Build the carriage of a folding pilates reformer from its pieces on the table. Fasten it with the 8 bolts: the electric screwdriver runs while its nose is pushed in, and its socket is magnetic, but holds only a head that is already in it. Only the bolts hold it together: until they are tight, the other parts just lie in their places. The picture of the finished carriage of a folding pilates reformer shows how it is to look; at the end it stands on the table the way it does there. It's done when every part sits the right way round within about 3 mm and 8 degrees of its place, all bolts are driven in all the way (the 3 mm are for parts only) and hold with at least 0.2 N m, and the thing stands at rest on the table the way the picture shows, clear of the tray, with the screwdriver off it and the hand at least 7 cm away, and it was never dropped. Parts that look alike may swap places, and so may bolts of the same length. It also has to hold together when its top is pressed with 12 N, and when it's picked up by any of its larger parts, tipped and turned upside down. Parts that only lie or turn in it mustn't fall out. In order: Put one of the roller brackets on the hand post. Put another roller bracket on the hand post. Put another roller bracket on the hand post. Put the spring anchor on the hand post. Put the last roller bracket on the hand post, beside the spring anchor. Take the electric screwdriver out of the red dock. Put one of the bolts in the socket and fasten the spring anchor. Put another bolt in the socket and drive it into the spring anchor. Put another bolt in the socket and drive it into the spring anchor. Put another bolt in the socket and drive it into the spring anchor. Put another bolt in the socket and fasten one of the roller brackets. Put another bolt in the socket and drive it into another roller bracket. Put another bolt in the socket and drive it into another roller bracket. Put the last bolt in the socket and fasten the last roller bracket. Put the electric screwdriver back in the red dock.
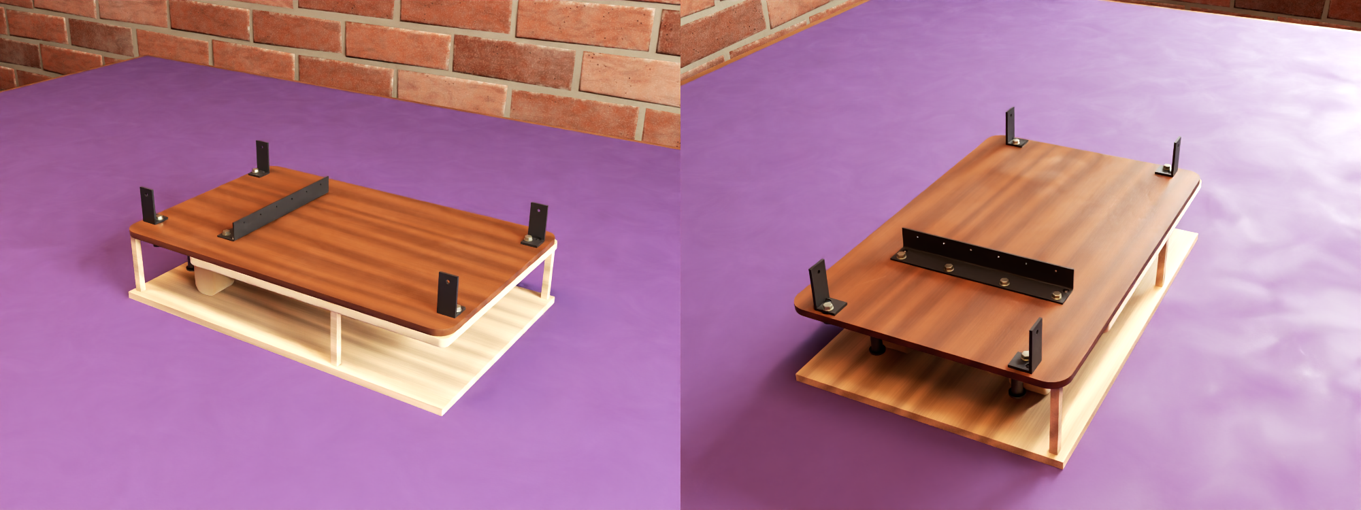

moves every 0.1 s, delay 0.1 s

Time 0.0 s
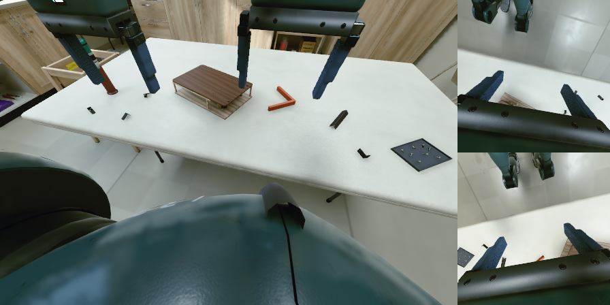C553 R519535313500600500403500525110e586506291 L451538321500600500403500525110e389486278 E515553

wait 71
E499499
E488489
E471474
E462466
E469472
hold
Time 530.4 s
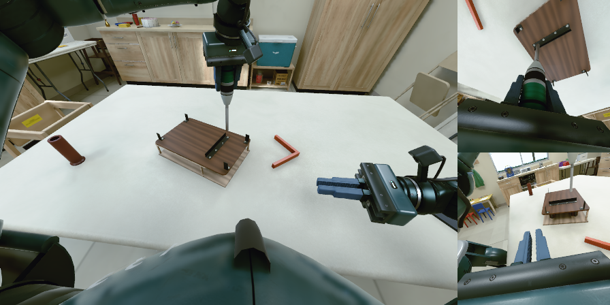C545 R548571301406523527528500596009e633530225 L494543363491594532404500472038e435499311 E506545

L452497497499496500500
L452497496499496500500e462500487
L452497496500496500500
L453496496500496500500
L453497497499496500500
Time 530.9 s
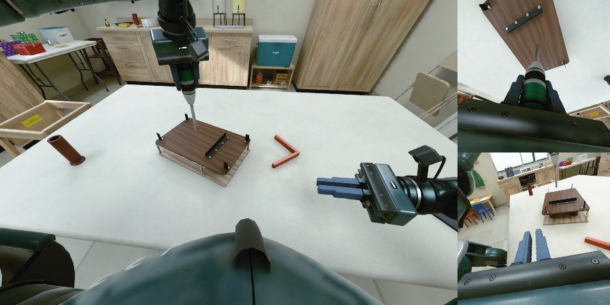C545 R548571301406523527528500596009e633530225 L467542361489594532406501465038e412500305 E506545

L452498497499496500500
L452497497500496501500
L452496498500496501500e472506480
L452496498500496500500
L453496498500496500500
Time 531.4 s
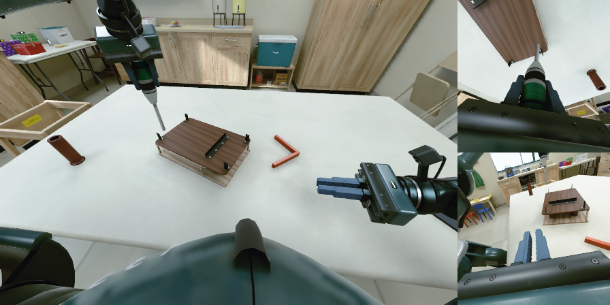C545 R548571301406523527528500596009e633530225 L440541359486594530409500458038e395504295 E506545

L453497497500496500500
L452496497500496500500
L452496497500496500500
L454497497500496501500e484508482
L454497497500496501500
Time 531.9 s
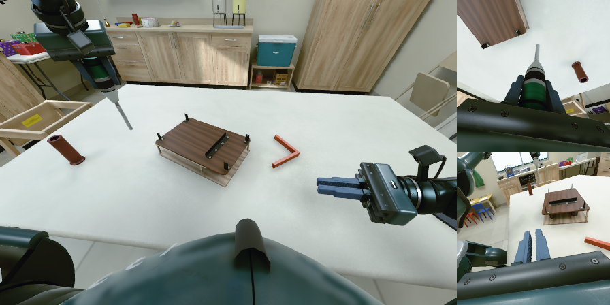C545 R548571301406523527528500596009e633530225 L414539358485594529413501451038e382511285 E506545

L454495496500496500500
L453495495500496500500
L452495495500496501500
L452495496501496501500
L453495496501496500500
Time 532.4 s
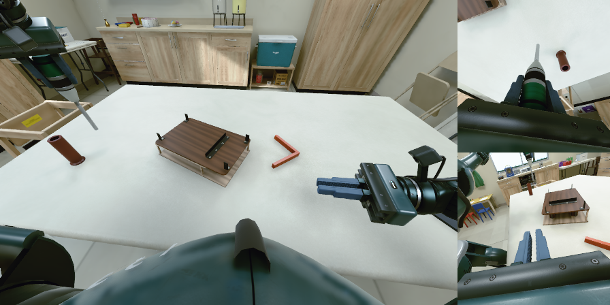C545 R548571301406523527528500596009e633530225 L388538356482594528417500445038e375516277 E506545

L454495496500496500500
L454495496500496501500e497501493
L454497497500497501500
L456498497501497500500
L463501497501497500500
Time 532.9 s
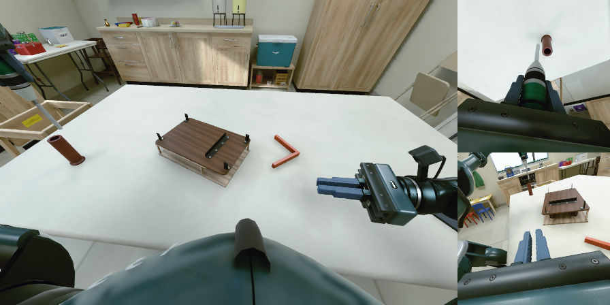C545 R548571301406523527528500596009e633530225 L362536354480594527420500439038e373519272 E506545

L473504499500498501500
L485505500500498501500
L494504500
L498502500
hold
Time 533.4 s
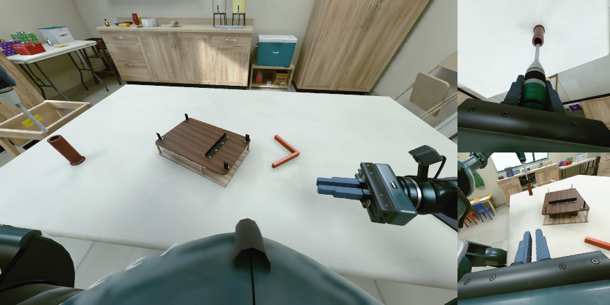C545 R548571301406523527528500596009e633530225 L351539353479594527423500437038e372520272 E506545

hold
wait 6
L500500500
L500502500
L500505500
L501508500
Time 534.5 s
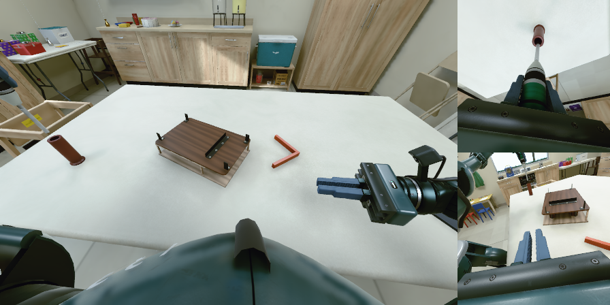C545 R548571300406523527528500596009e633530225 L351540353479594527423500437038e372521272 E506545

L501511500
L500513501
L500514501
L501516500
L501518499
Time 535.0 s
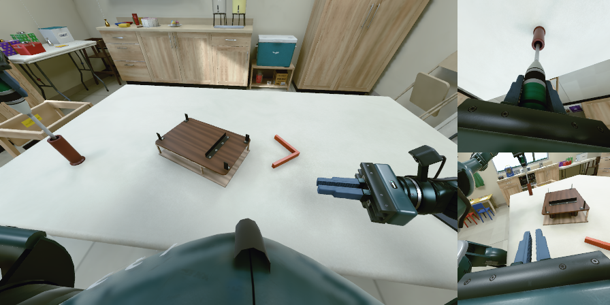C545 R548571300406523527528500596009e633530225 L351547354479594527423500437038e371524270 E506545

L501521499
L501523500
L501524500
L500524500
L500523500
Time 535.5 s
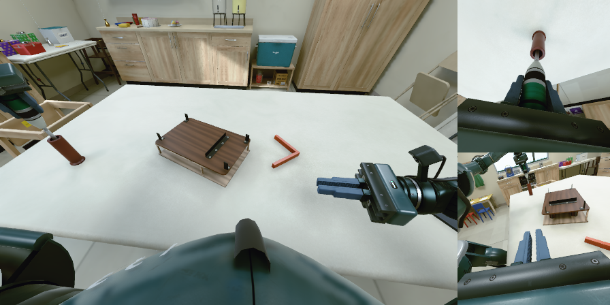C545 R548571300406523527528500596009e633530225 L351560354478594527423500437038e369528267 E506545

L500519499
L500515499
L500511499
L500509499
L500506500
